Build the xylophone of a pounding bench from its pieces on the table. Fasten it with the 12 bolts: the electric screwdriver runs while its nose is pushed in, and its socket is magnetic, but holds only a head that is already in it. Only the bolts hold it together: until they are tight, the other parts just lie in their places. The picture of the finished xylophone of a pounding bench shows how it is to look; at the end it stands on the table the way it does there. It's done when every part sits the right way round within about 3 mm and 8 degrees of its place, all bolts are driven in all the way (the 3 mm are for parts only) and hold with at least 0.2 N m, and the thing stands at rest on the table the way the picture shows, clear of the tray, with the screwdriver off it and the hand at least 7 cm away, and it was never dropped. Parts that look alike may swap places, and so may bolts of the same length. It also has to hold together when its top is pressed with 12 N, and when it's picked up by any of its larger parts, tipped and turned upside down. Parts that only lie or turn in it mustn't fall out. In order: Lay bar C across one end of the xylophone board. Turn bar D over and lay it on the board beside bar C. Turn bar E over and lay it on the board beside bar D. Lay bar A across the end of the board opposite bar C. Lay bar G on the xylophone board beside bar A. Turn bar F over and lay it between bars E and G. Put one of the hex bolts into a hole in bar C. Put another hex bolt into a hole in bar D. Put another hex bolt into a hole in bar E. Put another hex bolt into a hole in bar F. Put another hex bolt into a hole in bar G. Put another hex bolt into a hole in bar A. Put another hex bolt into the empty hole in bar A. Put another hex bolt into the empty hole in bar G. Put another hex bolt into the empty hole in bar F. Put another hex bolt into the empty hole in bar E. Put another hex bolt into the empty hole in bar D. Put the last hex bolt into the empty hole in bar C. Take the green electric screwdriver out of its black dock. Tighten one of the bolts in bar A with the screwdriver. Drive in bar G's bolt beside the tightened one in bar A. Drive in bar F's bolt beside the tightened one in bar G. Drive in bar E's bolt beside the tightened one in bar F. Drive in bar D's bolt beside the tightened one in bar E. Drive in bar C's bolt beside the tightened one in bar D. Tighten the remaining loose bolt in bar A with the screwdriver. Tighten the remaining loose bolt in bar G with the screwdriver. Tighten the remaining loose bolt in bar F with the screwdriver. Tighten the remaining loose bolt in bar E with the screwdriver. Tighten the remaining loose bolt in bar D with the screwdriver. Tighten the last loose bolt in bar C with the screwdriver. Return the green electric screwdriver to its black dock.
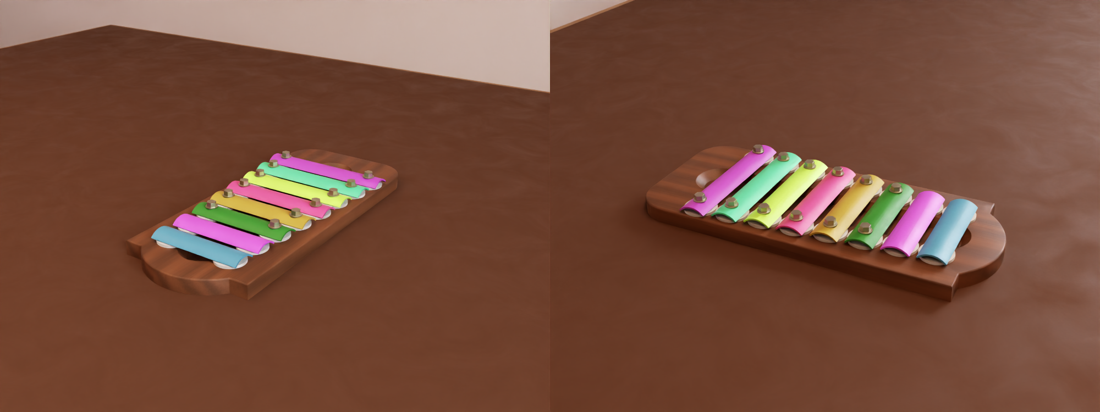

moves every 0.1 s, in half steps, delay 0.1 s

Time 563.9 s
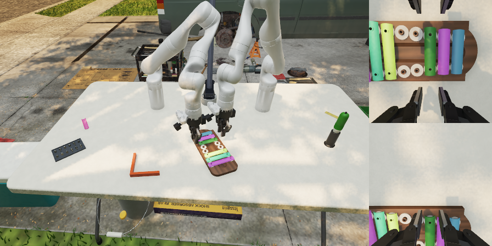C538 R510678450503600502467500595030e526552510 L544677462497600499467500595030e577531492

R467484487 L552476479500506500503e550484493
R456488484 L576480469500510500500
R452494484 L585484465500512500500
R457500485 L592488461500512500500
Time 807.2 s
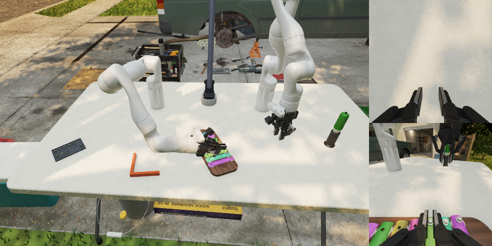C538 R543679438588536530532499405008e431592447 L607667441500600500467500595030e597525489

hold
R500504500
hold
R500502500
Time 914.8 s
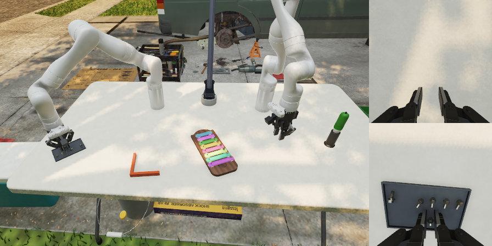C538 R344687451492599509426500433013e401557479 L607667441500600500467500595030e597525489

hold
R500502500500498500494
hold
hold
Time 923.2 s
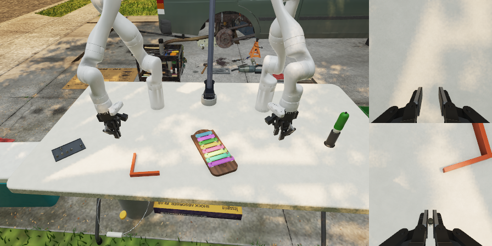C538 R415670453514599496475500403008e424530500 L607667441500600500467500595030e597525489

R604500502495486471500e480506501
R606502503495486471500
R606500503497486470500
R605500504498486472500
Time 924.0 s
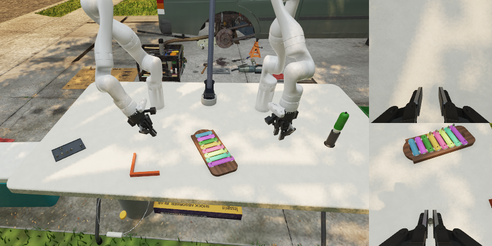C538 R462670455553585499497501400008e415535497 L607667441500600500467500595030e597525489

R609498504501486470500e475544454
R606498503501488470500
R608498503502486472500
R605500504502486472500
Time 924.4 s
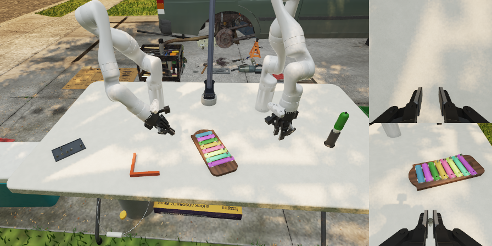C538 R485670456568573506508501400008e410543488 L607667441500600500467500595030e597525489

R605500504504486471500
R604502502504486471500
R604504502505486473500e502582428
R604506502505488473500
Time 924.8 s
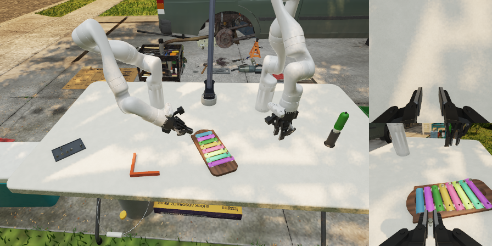C538 R507670457580558516519501402008e407557474 L607667441500600500467500595030e597525489

R605508504505486473500
R598512505506486475500
R587516504507488479500
R563524502505494484500
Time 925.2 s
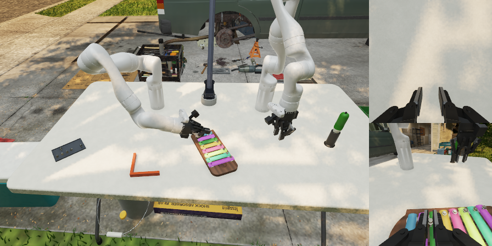C538 R528672458587542527530501404008e411576459 L607667441500600500467500595030e597525490

R532528502502498490500e514554473
R509526500
R499518498
hold
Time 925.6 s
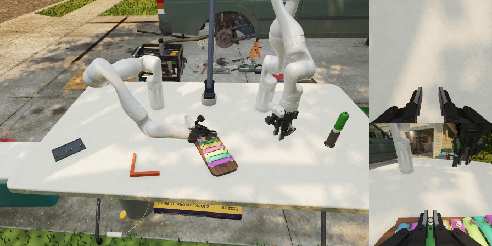C538 R534677458588536530532501405008e415588453 L607667441500600500467500595030e597525489

R497502499
hold
hold
hold
hold
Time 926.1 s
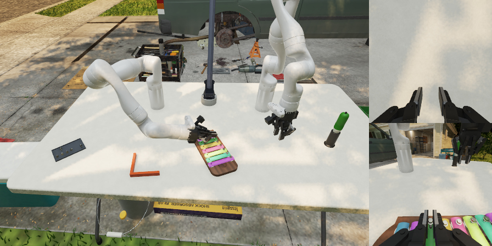C538 R534677458588536529531501405008e415589452 L607667441500600500467500595030e597525489

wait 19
R499502498501500502500
R499504498
R499504498
R500504500
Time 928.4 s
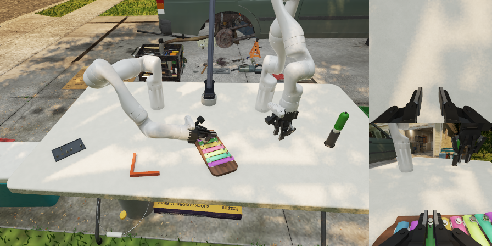C538 R534677458588537530531501405008e415589452 L607667441500600500467500595030e597525489

R500504500
hold
R500502500
R500502500
R498504501
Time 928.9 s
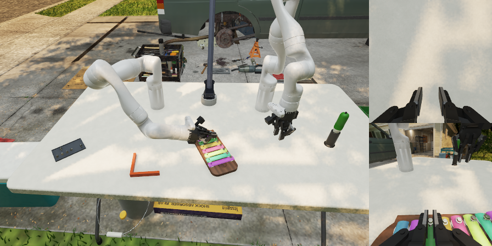C538 R534678458588537530531501405008e415590452 L607667441500600500467500595030e597525489

R498504501
hold
hold
hold
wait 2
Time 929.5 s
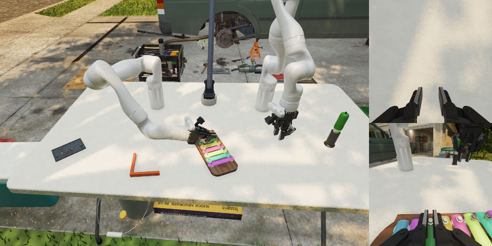C538 R534679458588537530531501405008e415590452 L607667441500600500467500595030e597525489

hold
hold
hold
hold
hold
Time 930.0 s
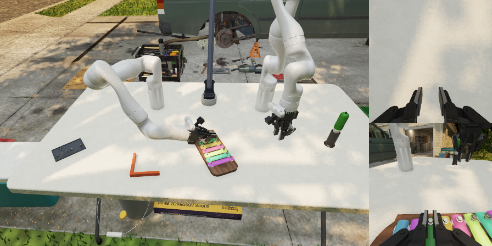C538 R534679458588537530531501405008e415590452 L607667441500600500467500595030e597525489

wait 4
R500502500
hold
R503504501501500502500
R503504501
R501504502
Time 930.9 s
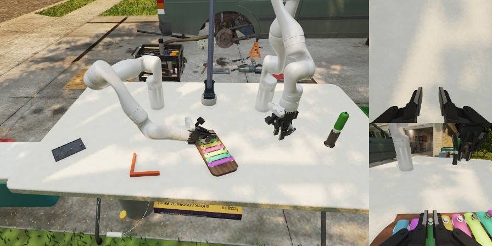C538 R534679458588537530531502405008e415590452 L607667441500600500467500595030e597525489

R500504500
hold
R500502500
hold
R499504498
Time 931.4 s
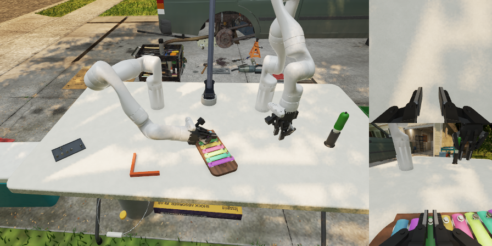C538 R534680458588538530531502405008e416591452 L607667441500600500467500595030e597525489

hold
hold
hold
hold
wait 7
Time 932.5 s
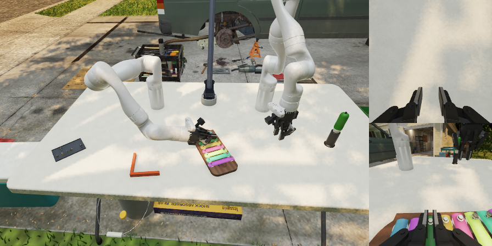C538 R534680458588537530531502405008e415591451 L607667441500600500467500595030e597525489

hold
hold
hold
hold
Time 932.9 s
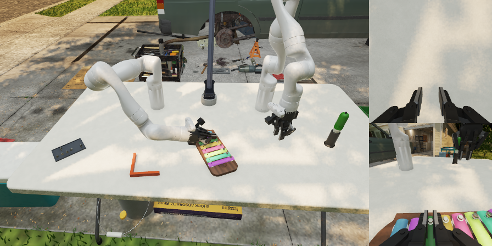C538 R534680458588537530531502405008e415591451 L607667441500600500467500595030e597525489

hold
hold
R500502500499500503508
hold
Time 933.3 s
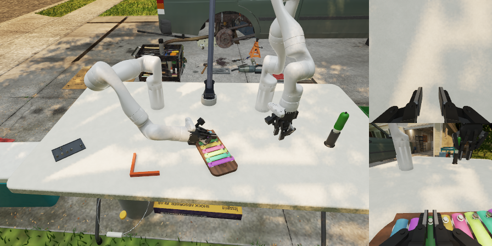C538 R534680458588537530531502405008e415591451 L607667441500600500467500595030e597525489

R500502500500500500500
hold
hold
R500498500
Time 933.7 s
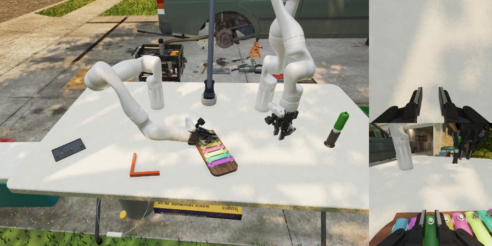C538 R534681458588538530531502405016e416591451 L607667441500600500467500595030e597525489

hold
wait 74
R500490500
R498478501
R482468500497506513500
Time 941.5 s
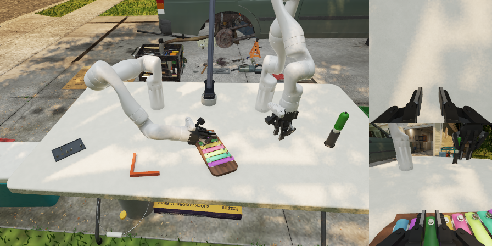C538 R534680458588538530531502405016e416590452 L607667441500600500467500595030e597525489

R460470500494516528503
R438472497491526540503
R422480500491532549503
R417484499492534553497
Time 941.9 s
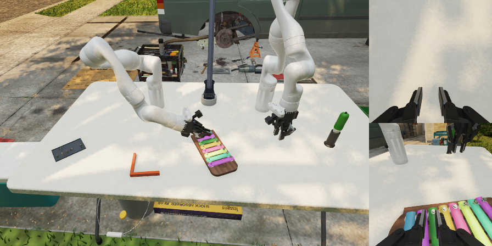C538 R525673458581557516518503402020e415570461 L607667441500600500467500595030e597525489

R418488500495532554500
R428490500500528549500
R441492498500522540500
R450494498502520535500
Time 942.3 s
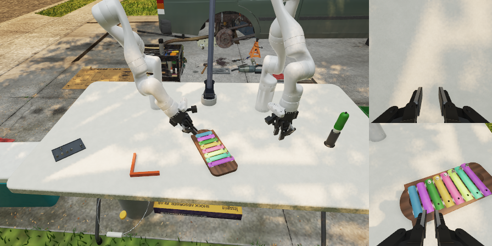C538 R508671458557582499494503400014e430540481 L607667441500600500467500595030e597525489

R453496499503518534500
R453496501504518531500
R455498500504518531500e598470550
R456500501506516530500e602480544
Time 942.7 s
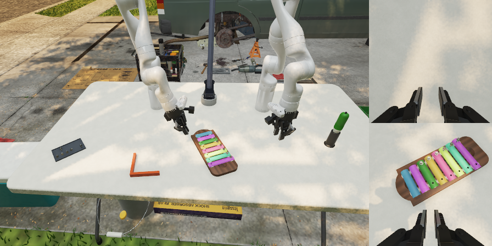C538 R498670457538592494480502402014e448528494 L607667441500600500467500595030e597525490

R458500501506516530500
R451502500508522530500e589496532
R447502501510526529500e590502525
R442502500510530529503e585508518
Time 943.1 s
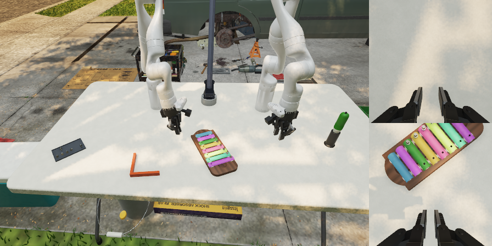C538 R488670458518598495465502406014e466525502 L607667441500600500467500595030e597525490

R432502502511540526503
R421504503511552522503e547514497
R416502501509560513503
R421502499506562508496
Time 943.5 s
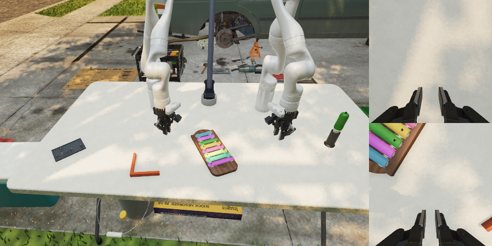C538 R475670458503600499441501419017e478526505 L607667441500600500467500595030e597525489

R421502499504564505500
R423504502504564503500
R420502501504566503500e495510476
R422500500503564501500
